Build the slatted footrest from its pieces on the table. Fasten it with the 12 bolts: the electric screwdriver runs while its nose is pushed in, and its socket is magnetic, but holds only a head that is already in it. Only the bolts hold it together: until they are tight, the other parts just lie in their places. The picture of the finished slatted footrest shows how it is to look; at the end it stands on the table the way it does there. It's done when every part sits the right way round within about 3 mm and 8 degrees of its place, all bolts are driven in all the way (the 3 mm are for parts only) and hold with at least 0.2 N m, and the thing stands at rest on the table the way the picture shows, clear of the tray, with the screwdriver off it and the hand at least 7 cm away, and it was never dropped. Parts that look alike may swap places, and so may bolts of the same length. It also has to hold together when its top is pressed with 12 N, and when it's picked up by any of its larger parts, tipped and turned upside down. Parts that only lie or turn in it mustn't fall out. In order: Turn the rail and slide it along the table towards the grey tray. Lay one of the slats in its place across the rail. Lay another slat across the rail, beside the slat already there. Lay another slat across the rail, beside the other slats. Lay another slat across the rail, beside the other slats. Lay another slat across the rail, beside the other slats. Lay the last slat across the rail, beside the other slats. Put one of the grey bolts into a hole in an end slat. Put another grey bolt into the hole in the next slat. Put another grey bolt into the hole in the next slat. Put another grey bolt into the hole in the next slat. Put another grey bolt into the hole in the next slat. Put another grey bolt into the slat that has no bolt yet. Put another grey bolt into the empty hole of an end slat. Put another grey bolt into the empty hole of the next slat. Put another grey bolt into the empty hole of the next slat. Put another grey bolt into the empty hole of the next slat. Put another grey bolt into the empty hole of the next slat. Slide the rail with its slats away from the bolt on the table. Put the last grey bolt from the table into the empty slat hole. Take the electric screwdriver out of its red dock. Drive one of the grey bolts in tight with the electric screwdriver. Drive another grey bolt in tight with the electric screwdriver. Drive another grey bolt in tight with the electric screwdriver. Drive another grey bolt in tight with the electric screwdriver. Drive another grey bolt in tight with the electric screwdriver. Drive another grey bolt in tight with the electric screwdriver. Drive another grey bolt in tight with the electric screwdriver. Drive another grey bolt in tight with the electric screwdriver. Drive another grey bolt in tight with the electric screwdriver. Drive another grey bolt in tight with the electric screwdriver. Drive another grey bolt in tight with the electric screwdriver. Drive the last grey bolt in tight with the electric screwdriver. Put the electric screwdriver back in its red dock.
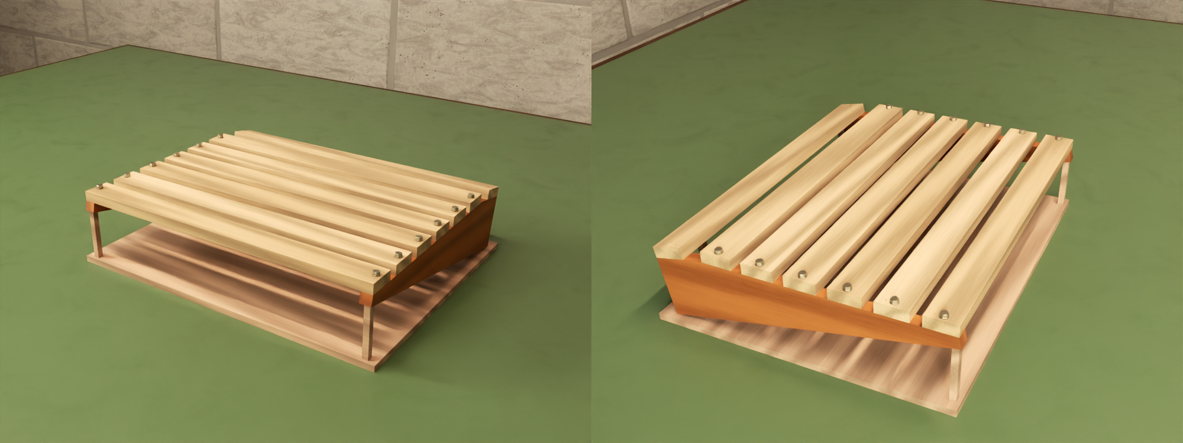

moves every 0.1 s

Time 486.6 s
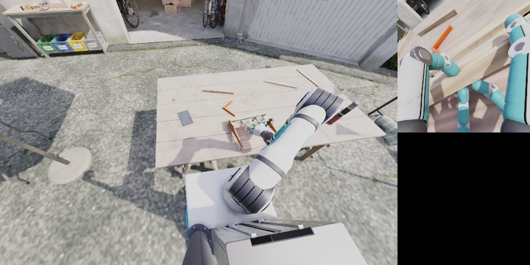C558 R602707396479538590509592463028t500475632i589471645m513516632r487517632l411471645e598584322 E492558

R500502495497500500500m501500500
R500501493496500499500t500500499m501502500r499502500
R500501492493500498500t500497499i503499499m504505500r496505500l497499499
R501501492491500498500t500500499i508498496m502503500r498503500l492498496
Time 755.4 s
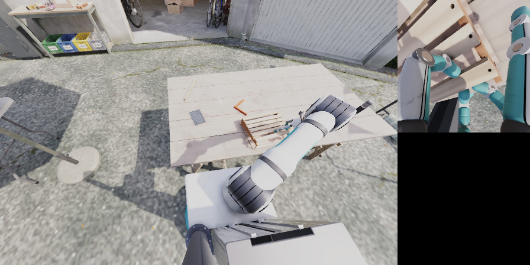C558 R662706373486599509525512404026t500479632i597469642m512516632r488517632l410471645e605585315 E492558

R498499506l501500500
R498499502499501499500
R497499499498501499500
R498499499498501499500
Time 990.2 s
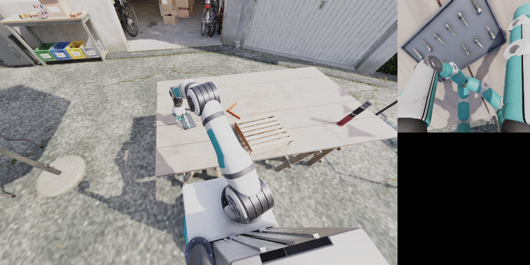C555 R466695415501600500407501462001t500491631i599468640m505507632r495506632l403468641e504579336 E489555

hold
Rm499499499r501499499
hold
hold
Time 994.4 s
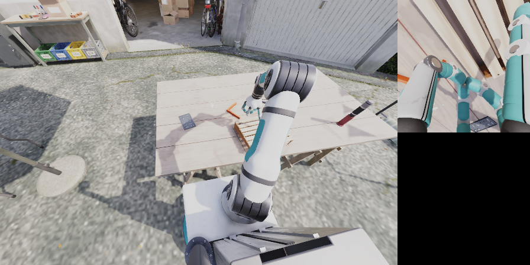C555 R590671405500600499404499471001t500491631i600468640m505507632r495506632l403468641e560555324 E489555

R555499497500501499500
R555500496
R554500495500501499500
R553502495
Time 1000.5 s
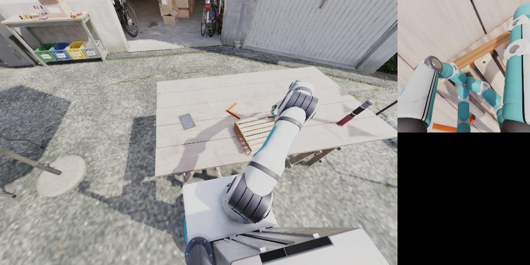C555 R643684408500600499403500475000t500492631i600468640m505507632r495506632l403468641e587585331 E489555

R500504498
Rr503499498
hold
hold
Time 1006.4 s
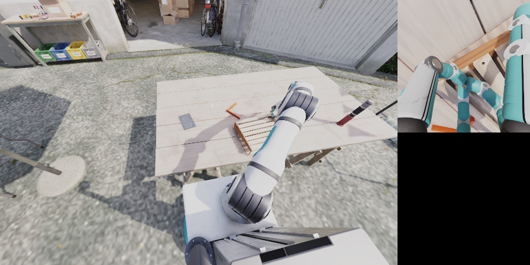C555 R643685408500600499403500475000t500492631i600468640m505507632r495506632l403468641e587585331 E489555

hold
hold
R499498499
Rm498498498
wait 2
R500499499
R501499499
hold
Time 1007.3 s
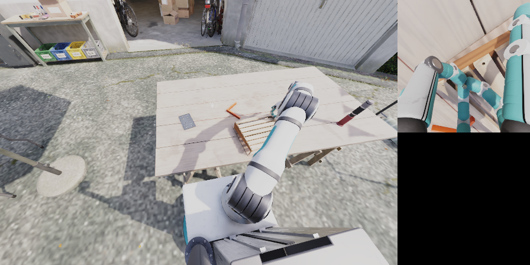C555 R643685408500600499403500475000t500492631i600468640m505507632r495506632l403468641e587585331 E489555

R500501500
R499502500
R499503499
Rr503499498
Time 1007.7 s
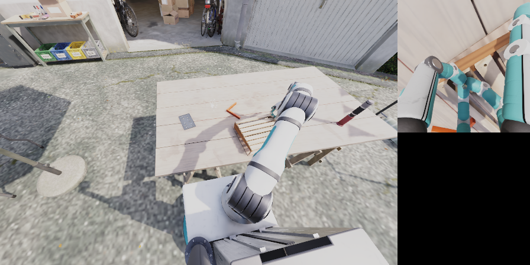C555 R643686408500600499403500475000t500492631i600468640m505507632r495506632l403468641e587586332 E489555

R500500499r503499499
R500500499
hold
hold
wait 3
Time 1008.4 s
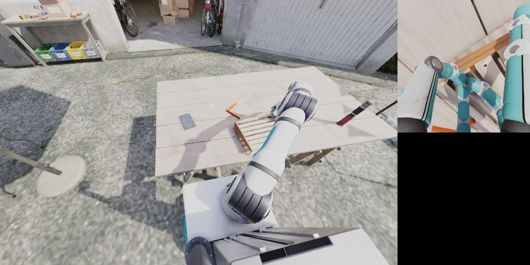C555 R643686408500600499403500475000t500492631i600468640m505507632r495506632l403468641e587586332 E489555

Rr503500499
hold
R499497498
R499494498
hold
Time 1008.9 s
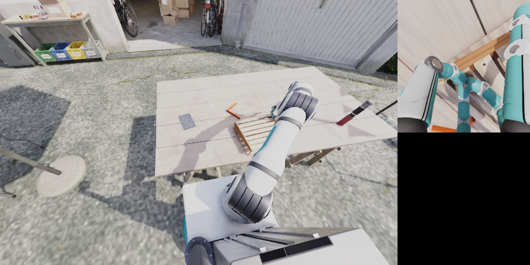C555 R643685408500600499403500475000t500492631i600468640m505507632r496506632l403468641e587586331 E489555

hold
R499498499
hold
hold
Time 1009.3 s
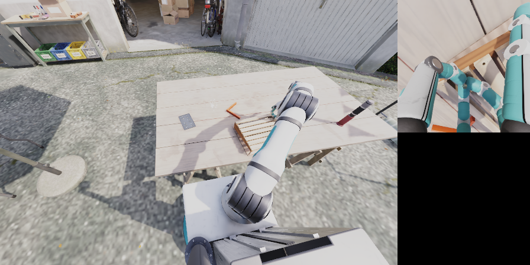C555 R643685408500600499403500475000t500492631i600468640m505507633r496506632l403468641e587585331 E489555

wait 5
R499499499
R499500499
R499501498
R499501499
R499501499
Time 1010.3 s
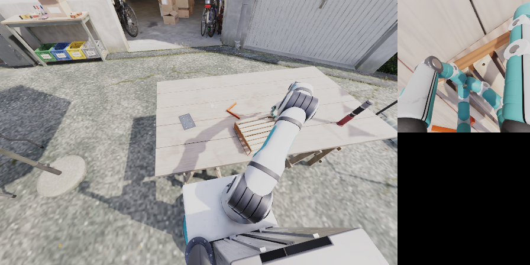C555 R643685408500600499403500475000t500492631i600468640m505507633r496506632l403468641e587585331 E489555

R499502499
hold
R499500499t500501500
hold
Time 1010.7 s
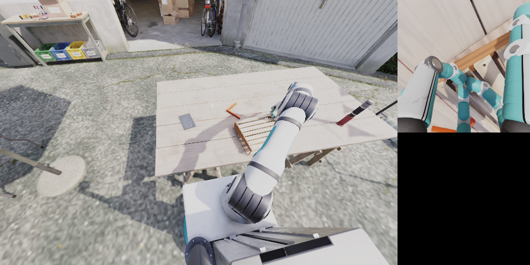C555 R643686408500600499403500475000t500492631i600468640m505507632r496506632l403468641e587586332 E489555

hold
hold
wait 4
Rt500501499
R499497499
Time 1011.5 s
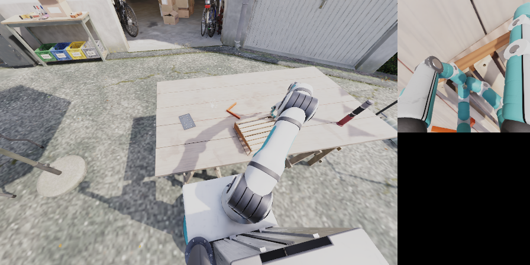C555 R643686408500600499403500475000t500492632i600468640m505507632r496506632l403468641e587586332 E489555

R499494499
hold
hold
R500498499
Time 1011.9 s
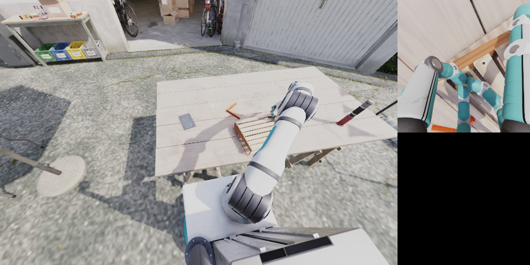C555 R643685408500600499403500475000t500492631i600468640m505507632r496506632l403468641e587585331 E489555

hold
hold
Rm498497498
Rr502500499
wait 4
R500499498
R500500498
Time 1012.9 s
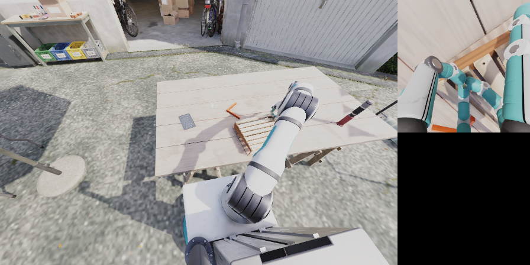C555 R643685408500600499403500475000t500492631i600468640m505507633r496506632l403468641e587585331 E489555

R500501499
R500502499
R500502499
R499502499
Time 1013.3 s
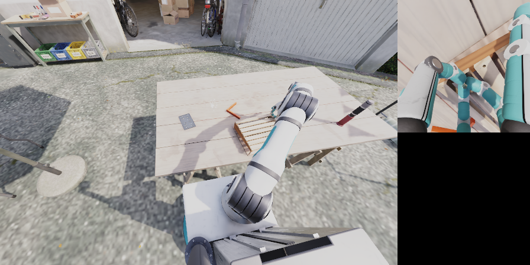C555 R643686408500600499403500475000t500492631i600468640m505507633r496506632l403468641e587586331 E489555

R499500499
hold
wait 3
Rr502500500
hold
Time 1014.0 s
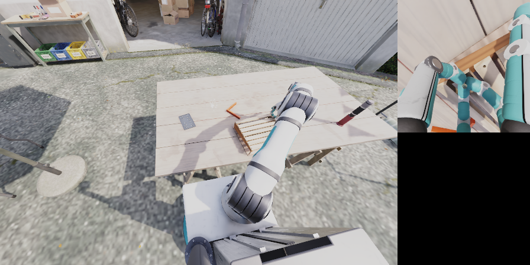C555 R643686408500600499403500475000t500492631i600468640m505507632r496506632l403468641e587586332 E489555

hold
Rm497498498
Ri503499498m498499499r501500500
Rt500501500i501500500m499500500r501500500
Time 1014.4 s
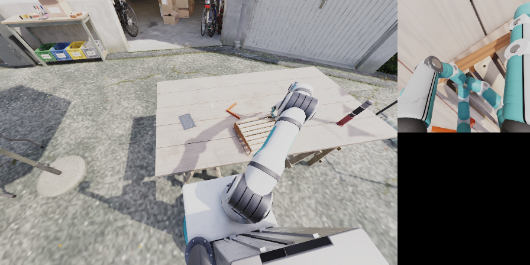C555 R643686408500600499403500475000t500492632i600467640m505507632r496506632l403468641e587586332 E489555

Rt500499500m500501500r500501500
Rm501501500r499501500
Rt500498500i499500501
Ri498500501m502502500r499502500
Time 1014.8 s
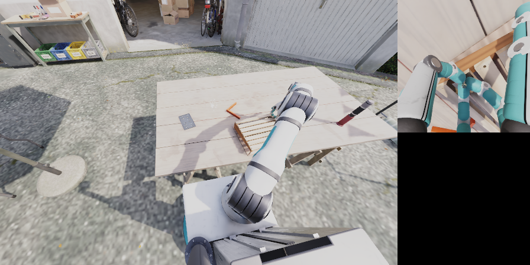C555 R643686408500600499403500475002t500490632i600467640m505507632r495506632l403468641e587586332 E489555

Rt500495500i499500501m504505501r497504501
Rt500492500i506498495m505508501r495507501l492498495
Rt500492501i510497493m504506501l489497493
Rt500497501i508498494l489496492
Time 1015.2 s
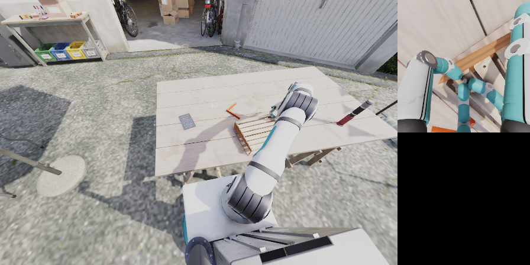C555 R643686408500600499403500475016t500482632i602467639m509513632r492512631l394466636e587586332 E489555

Ri511497491r497503501l492497493
Rl495498496
R499498499r498503502
R499496499i506498494m501501502
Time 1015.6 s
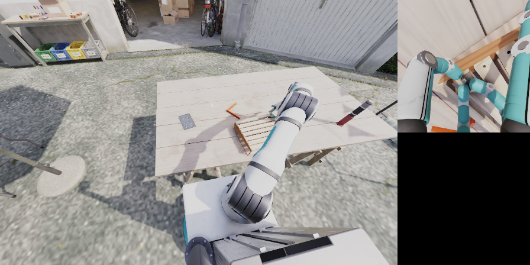C555 R643686408500600499403500475018t500483633i609465633m510514632r490514632l389464631e587586332 E489555

R499491499i504499496m500501501l498499498
R500483499i504499496m500499500r500500501
R500476504r500499500l499500499
R499470514t500502498i502499498m498498498r502497498l501501501
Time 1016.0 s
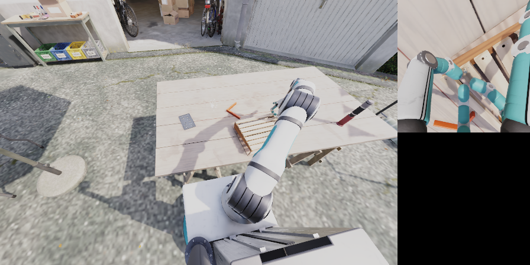C555 R643680408500600499403500475019t500483633i609465633m510514633r489515634l388463629e586584331 E489555

R498473518t500503498i499500500m498498498l505502504
R498485511i498500502r502498498l506502505
Ri498501502l506502505
Rt500501500i499500501m499499500r501499499l506502505
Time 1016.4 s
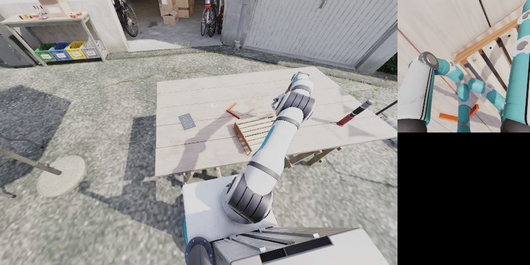C555 R643674413500600499403500475013t500486631i606466635m509512631r491512631l394465635e586587333 E489555

Ri498500501l506502505
Rl506502504
Rt500501500i499500501m500499500l505502503
Rt500499502i509497493m501501502r500500502l489496491
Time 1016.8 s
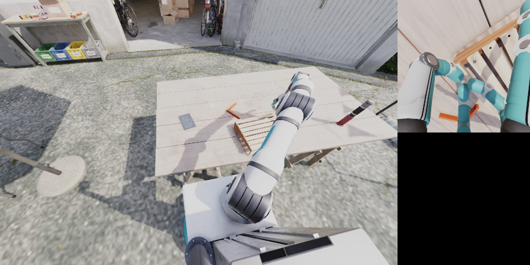C555 R643674413500600499403500475012t500487631i605466636m508511631r492512631l400468639e586587333 E489555

Rl487496490
Rm501501501
hold
Rt500499500
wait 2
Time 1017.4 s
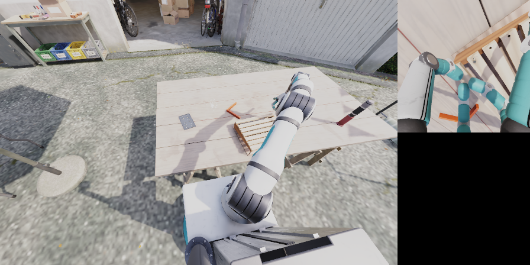C555 R643674413500600499403500475014t500485633i613463629m509512633r492512633l387464629e586587333 E489555

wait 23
R498498499
R492497500
R484496500
R473494500500499500500
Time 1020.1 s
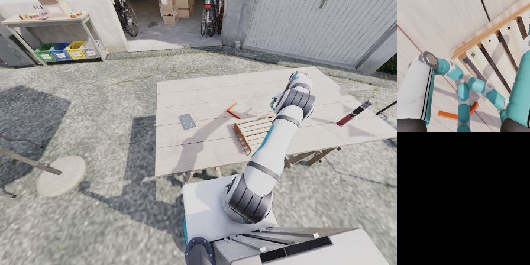C555 R638673414500600499403500475014t500485633i613463629m509512633r492512633l387464629e584584333 E489555

R463493500
R453493501500499500500
R448495502500499500500
R446498503500498500500
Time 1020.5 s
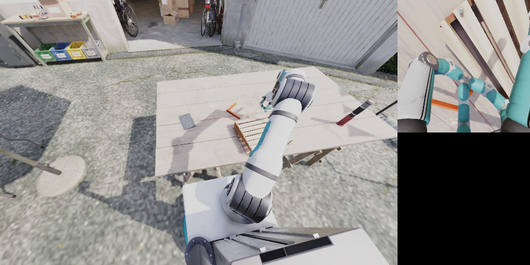C555 R619671415500600499404500473014t500485633i613463629m509512633r492512633l387464629e575573331 E489555

R447500504
R447499504500499500500
R446497504500499500500
R444497503
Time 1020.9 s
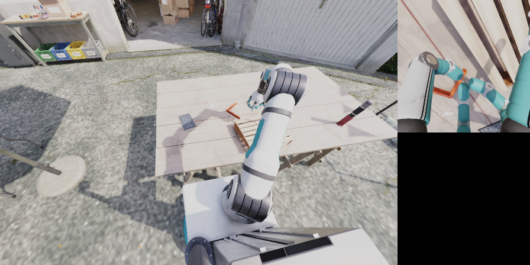C555 R596671417501600499404501472014t500485633i613463629m509512633r492512633l387464629e565566331 E489555

R444498504500498501500
R446499504
R447500503
R447499503501499500500
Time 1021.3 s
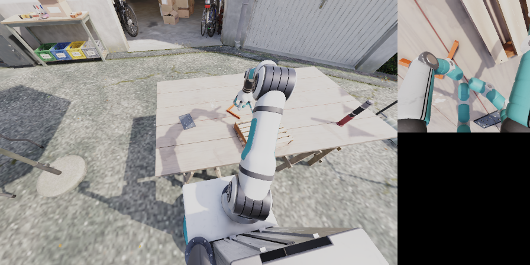C555 R573671420501600499405500470014t500485633i613463629m509512633r492512633l387464629e554562331 E489555

R447500502
R446500503500498500500
R446499504
R447499503500499501500
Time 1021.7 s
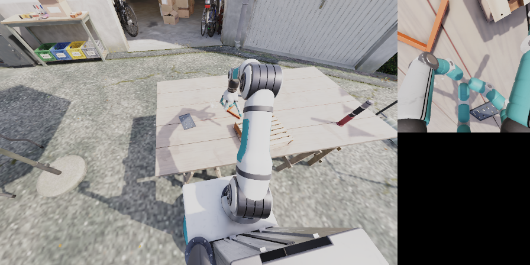C555 R550671422501600499405501468014t500485633i613463629m509512633r492512633l387464629e545560332 E489555

R447499502500499501500
R446499502
R446499502500498500500
R446499502
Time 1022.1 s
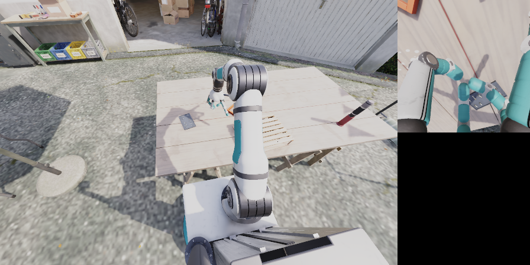C555 R527671423502600499406501466014t500485633i613463629m509512633r492512633l387464629e535561333 E489555

R446500502500499501500
R447502502500499501500
R448506503
R450512504500499501500
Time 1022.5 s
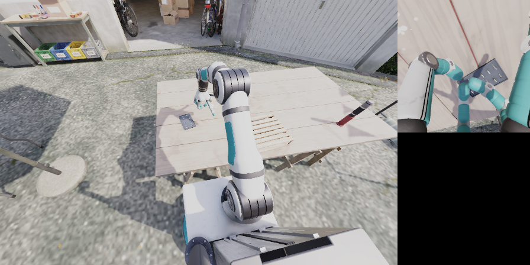C555 R505673425501600499406501465014t500485633i613463629m509512633r492512633l387464629e525565335 E489555

R453519504500498501500
R457526503
R460530502
R467529500501499500500
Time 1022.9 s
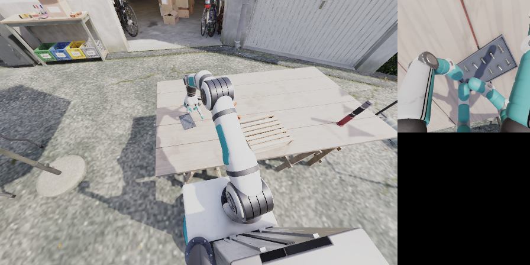C555 R488683427501600499407501463014t500485633i613463629m509512633r492512633l387464629e516576339 E489555

R474525500
R483517500
R490510500
R496503500
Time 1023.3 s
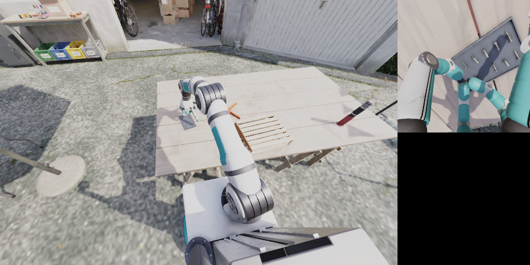C555 R480692427501600500407501462014t500485633i613463629m509512633r492512633l387464629e511583341 E489555

hold
hold
hold
R501499499
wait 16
R501500498t500499500m501501500r499502500
R502505495500498501500
R503512491500497501500t500499500
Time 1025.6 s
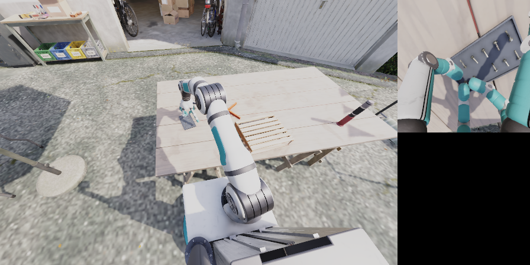C555 R479693426501600500408501461016t500484633i613463629m510513633r491513633l387464629e511583341 E489555

R504518488500496500500t500499500
R504520487500495500500
R503516491
R502510496
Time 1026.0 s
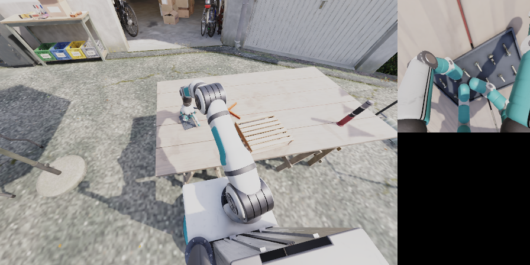C555 R480701422501600500410500456017t500483633i613463629m510513633r491514633l387464629e511583341 E489555

R501504499
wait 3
R501499499
hold
R501501498
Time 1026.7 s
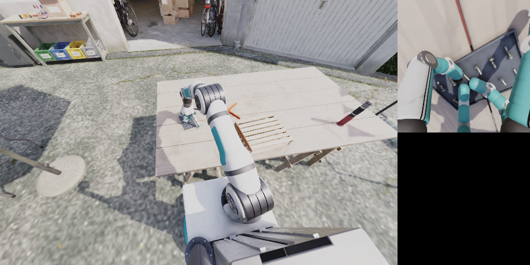C555 R481702422501600500410500456017t500483633i613463629m510513633r491514633l387464629e510584341 E489555

R501503498
R501505498
R501504499
R501503499
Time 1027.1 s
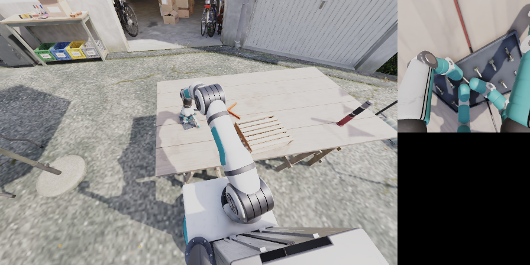C555 R481704421501600500410501456017t500484632i613463629m510513633r491514633l387464629e510584342 E489555

Rt500500501m499499500r501499500
R502502499t500503501m497497500r502496500
R503502500t500500501i500500501m499499499r501498499
Rt500502499i496501503m498497498r502497498l503501503
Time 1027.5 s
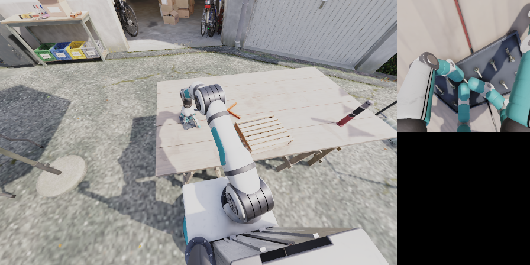C555 R481704422501600500410501456011t500487631i613463629m508511632r492511632l387464629e510584342 E489555

R502502499t500504498i494502505m497496497r503496497l506502505
Ri492503507l506502505
R501501499t500501500i495502504m498498499r501498499l506502505
R501501499t500499501l506502505
